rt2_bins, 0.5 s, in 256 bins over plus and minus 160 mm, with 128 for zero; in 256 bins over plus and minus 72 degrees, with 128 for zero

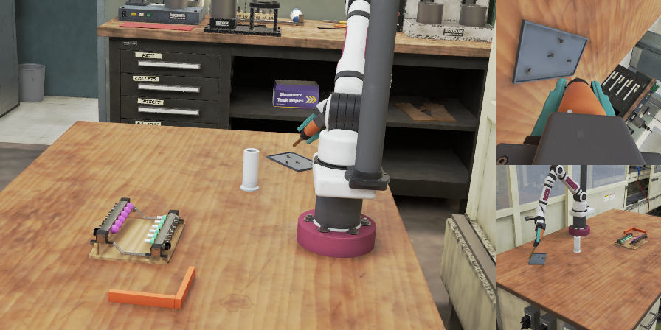R 57 -514 97, 45 -62 -64, 60 -31 73, 32. Camera 150 1472 652, 3 -95 -31, -100 -5 5

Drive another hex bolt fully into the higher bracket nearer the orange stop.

0 127 131 107 120 126 128 255
